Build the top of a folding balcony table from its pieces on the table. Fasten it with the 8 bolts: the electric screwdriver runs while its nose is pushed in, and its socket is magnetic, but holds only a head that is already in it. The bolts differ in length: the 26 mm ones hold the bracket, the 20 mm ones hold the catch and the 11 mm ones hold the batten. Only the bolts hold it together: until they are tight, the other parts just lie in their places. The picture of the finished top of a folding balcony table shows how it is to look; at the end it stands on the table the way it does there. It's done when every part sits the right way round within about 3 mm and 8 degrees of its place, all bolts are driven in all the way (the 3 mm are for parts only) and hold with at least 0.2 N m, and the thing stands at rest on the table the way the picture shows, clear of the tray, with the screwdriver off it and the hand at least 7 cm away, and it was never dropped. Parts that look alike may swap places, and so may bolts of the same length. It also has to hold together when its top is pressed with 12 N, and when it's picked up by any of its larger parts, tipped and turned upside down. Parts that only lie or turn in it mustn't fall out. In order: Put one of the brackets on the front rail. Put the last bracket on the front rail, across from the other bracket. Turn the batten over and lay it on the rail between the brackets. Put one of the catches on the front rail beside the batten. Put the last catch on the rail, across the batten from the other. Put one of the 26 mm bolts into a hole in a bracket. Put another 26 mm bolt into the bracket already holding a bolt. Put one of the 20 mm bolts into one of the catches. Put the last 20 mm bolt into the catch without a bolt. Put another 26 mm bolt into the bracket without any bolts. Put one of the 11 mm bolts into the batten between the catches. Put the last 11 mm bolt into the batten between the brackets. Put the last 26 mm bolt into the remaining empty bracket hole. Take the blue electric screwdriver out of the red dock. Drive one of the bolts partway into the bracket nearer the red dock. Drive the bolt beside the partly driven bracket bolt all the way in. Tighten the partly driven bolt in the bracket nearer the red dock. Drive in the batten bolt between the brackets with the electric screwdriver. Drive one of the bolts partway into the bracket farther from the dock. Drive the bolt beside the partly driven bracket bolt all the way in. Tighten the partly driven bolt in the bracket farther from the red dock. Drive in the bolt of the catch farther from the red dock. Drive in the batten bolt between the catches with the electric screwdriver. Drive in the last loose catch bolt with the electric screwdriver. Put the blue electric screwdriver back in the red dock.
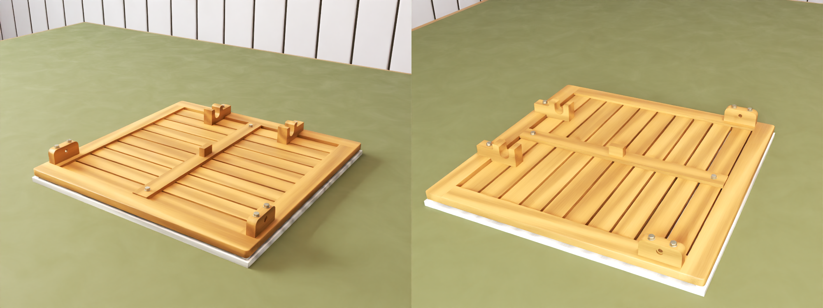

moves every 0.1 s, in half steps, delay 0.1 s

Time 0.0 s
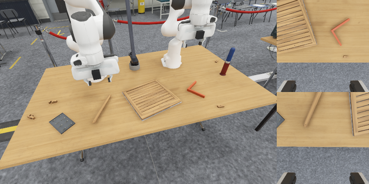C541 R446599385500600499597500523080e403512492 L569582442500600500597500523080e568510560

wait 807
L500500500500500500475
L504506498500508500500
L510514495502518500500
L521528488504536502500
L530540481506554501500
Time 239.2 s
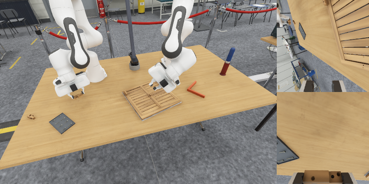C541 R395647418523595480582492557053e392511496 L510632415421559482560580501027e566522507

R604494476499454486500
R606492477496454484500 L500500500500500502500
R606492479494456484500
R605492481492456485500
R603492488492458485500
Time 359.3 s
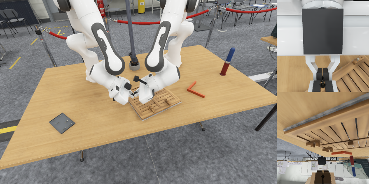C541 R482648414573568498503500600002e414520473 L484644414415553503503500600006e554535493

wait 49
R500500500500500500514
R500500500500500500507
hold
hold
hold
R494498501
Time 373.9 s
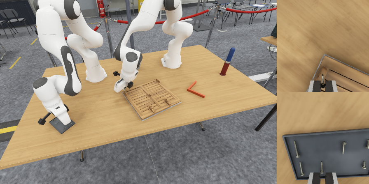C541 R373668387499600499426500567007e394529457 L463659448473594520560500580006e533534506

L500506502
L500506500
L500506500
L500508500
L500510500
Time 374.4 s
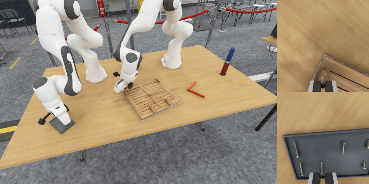C541 R373668387499600499426500567007e394529457 L463660449473594520560500580006e532535506

L500512500
L498512500
L498510500
L500508500
L500506500
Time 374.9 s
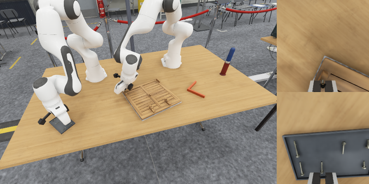C541 R373668387499600499426500567007e394529457 L463663449473594520560500580006e531536505

L500506500
L500506500
hold
hold
hold
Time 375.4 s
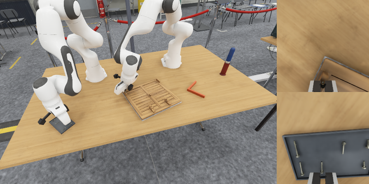C541 R373668387499600499426500567007e394529457 L463664448473594520560500580006e531537504

hold
hold
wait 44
L502502502
hold
L502502502
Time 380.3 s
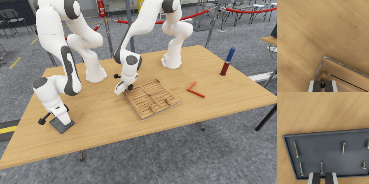C541 R373668387499600499426500567007e394529457 L463664449473594519560500580006e531537504

hold
hold
hold
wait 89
L500502500502500500514
L500502500502500500506
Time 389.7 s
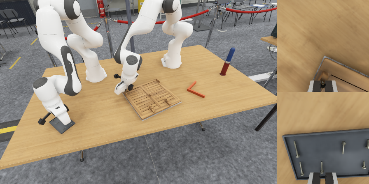C541 R373668387499600499426500567007e394529457 L463664449473594520560500580006e531537504

hold
hold
hold
R502504498 L500496500
R502510496 L500490500
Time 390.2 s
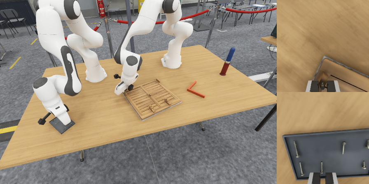C541 R373668387499600499426500567007e394529457 L463664449473594520560500580012e531537504

R502516498500498500500 L500478500
R500520500 L500464500e504480522
R500520500500498500500 L500460500
R500516500 L498468500
R500510500 L500484500500500498500
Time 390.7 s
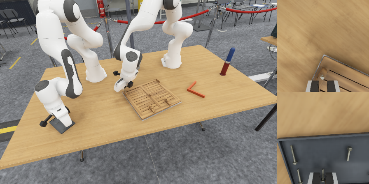C541 R373672387499600499425500566007e394531454 L463657449473594520560500580012e532533508

R500508500
L500498500
R498504500
hold
R500502502
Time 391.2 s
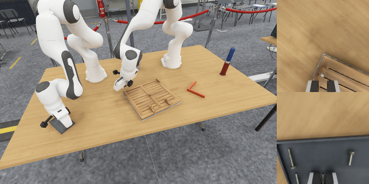C541 R373674387499600499425500566007e393532453 L463656449474594520560500580012e533532509

hold
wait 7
R500500500500500500493
hold
hold
hold
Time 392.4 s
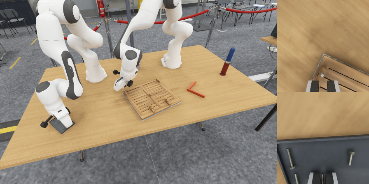C541 R373674387499600499425500566003e393532452 L463656449474594520560500580012e533532509

hold
hold
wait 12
R504490502 L507496493500496504500
R508478503 L516490482503492510500
R519460504 L531480465506484518500
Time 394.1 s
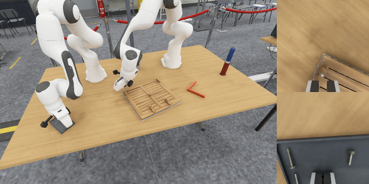C541 R373674387499600499425500566002e393532453 L464656449473594520559500581012e533532508

R527448509502502498500 L541474450509476525500
R545448512503506494500 L552470438511470531500
R560462516507510487500 L556468436511468533500
R583476522508516483500 L558464434512468535500
R597480524510520479500 L558464434512468535500
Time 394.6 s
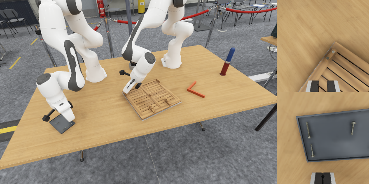C541 R383663390503600501428502569002e396524462 L474649436449584518540505592012e543530504

R605484526510522477500 L560464434514468535500
R605484526510522477500 L558464434513470533500
R605484524512522477500 L548470437511472531500
R607486521512522477500 L531480447509476527500
R601490524510522477500 L507498465506484518500
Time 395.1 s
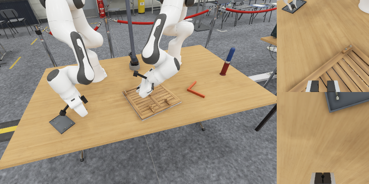C541 R409658396523597506444508583002e399520469 L489640419423563508512502599012e555530499

R597488524510520477500 L486512481503490510500
R595486525510522477500 L474516497
R599484524510522477500 L478516500500498502500
R601484526510522477500 L486506501
R601486524510522477500
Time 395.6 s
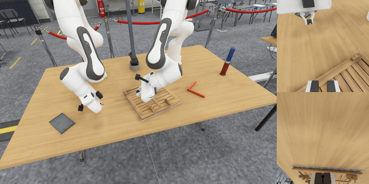C541 R435654402543590507464510593002e403519471 L486641414417556503503500600012e555533495

R601488524510522477500
R601488524510522477500
R597486524510522477500
R593484525508520479500
R593486523508520479500e526504501
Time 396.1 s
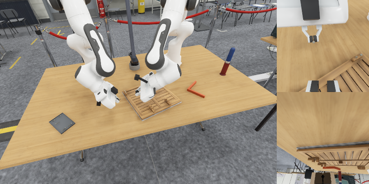C541 R461651409561579504486506599002e407519472 L486642414417556502503500600012e555533495

R593488523508520479500
R574490519508516483500
R552492513505510487500
R525496506
R508500501502502498500
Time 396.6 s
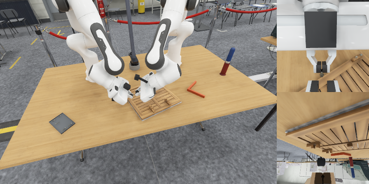C541 R481648414573568498502501600002e413520472 L486642414417556502503500600012e555533495

hold
R500500500500500500500
hold
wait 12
L500502498
L498504498
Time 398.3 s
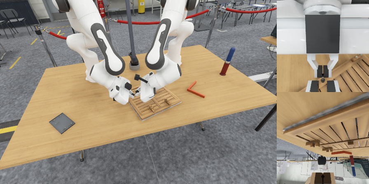C541 R483648414574568498503500600002e413521472 L486642414417556502503500600012e555533495

L496504500
L492504501
L492504501
L492504501
L496502500
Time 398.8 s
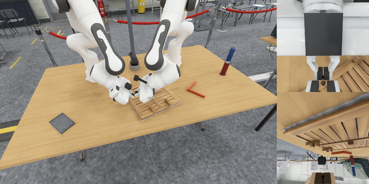C541 R483648414574568498503500600002e413521472 L484643414417556503503500600012e554534494

L496502500
hold
hold
hold
L500500500500500500488
hold
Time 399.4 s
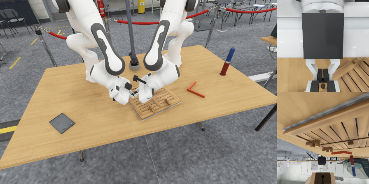C541 R483648414574568498503500600002e413521472 L484644414417556503503500600012e554534494

hold
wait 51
R500500500500500500515
R500500500500500500507
hold
hold
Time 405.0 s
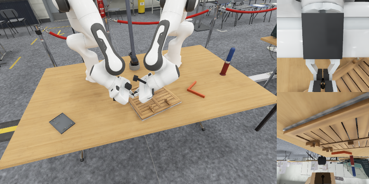C541 R483648414574568498503500600006e413521472 L484644414417556503503500600006e554534494

R494498501
R486496499
R474496497502502502500 L504502498500502498500
R455496496508508503500 L510504497497510494500
R435498492517518508500 L521506492493520487500
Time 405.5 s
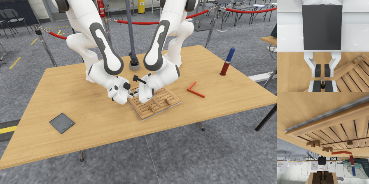C541 R480647414573568498503500600007e412520473 L484644414417556503504500600006e554535494

R414502486530530515500 L533510487488534477500
R401510480538538518500 L544514481485542471500
R399512476538542520500 L548514481485548467500
R399512476536546522500 L552514479482550466500
R395510474536550522500 L554514477480550466500
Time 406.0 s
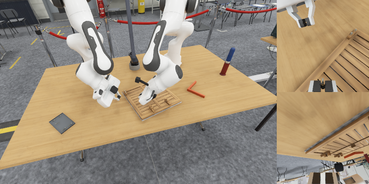C541 R458649410564577498532477592007e407517477 L493646410434572519535507593006e553537491

R391512475536552522500 L554516477480550466500
R395510476532550523500 L552518477482550466500
R401508476530550523500 L546522479485544469500
R397510474528554523500 L540526480488534477500
R391512473527558525500 L529532485492522485500
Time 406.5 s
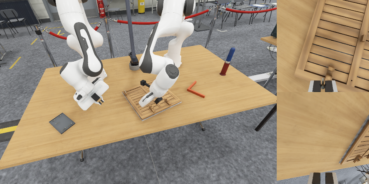C541 R431651404546589498573463557007e402516477 L507651404469591528573504568006e549542489

R391514475525560526500 L519540490495512490500
R395512478521560524500 L511540493e489522489
R399512480518558522500 L508530495
R401508478514556523500 L506516495
R399508476512558523500
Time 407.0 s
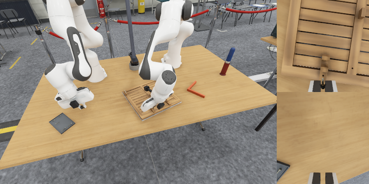C541 R402654398526597499597474503007e398518474 L512659402479594528581500559006e546547486

R397508474510560523500
R397510472508560523500
R403514474506554521500
R411524477504546518500
R426536483501532514500
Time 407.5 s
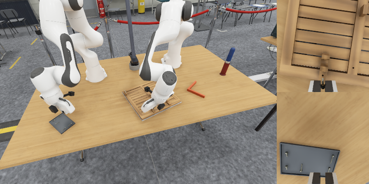C541 R376657391506600500587495451007e397521467 L512660401479594527580501559006e547547485

R445548489499518508500
R461548494
R475538494
R487522495
R496510496
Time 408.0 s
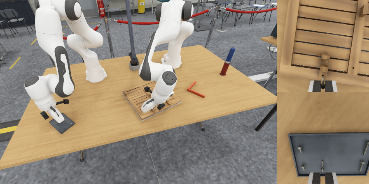C541 R362667388500600500578500438007e395529456 L512660401479594527580501559006e547547485

hold
R502500500500500500500
R502500500
hold
hold
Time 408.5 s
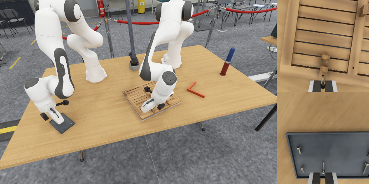C541 R361668388500600499578500438007e395530455 L512660401479594527580501559006e547547485

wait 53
L500502500
L498504502500500498500
L498504504
L496504504498500498500
L500504500498500498500
L498504500
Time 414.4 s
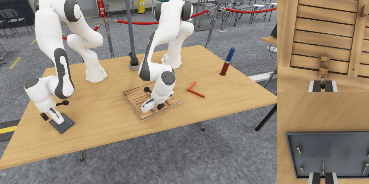C541 R361668388500600499578500438007e395530455 L512661402480594527580500559006e546547486

L500506500
L500506500
L502508500
L502510500
L500510500
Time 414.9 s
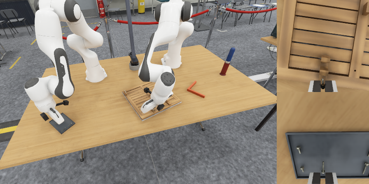C541 R361668388500600499578500438007e395530455 L512663402481595526581500559006e546548485

L498510500
L498506500
L500506500
L500506500
L502506500
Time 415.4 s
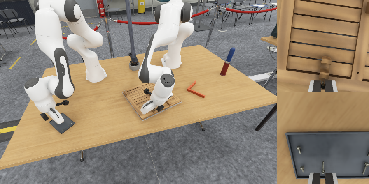C541 R361668388500600499578500438007e395530455 L511665402481595526581500559006e545549485

hold
hold
hold
hold
hold
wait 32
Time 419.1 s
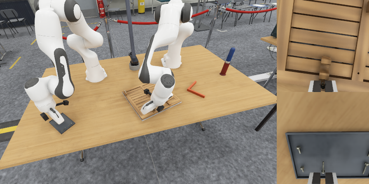C541 R361668388500600499578500438007e395530455 L512665402481594526581500559006e545550484

hold
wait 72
L500502500500500500515
L500502500500500500506
hold
hold
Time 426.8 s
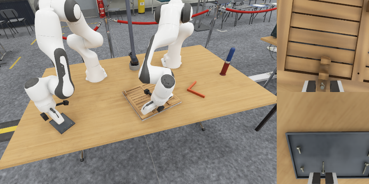C541 R361668388500600499578500438007e395530455 L512666402481594527580500559014e546550484

hold
R500504500 L498494500
R500508498 L500490500
R500516498 L500476500
R502522500 L500464502
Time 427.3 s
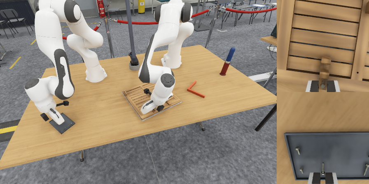C541 R361669388500600499578500438007e395531454 L512664402481594526581500559012e546549485

R502522502 L498460500
R502516502 L498468498
R500510500 L500484500
R500506500
hold
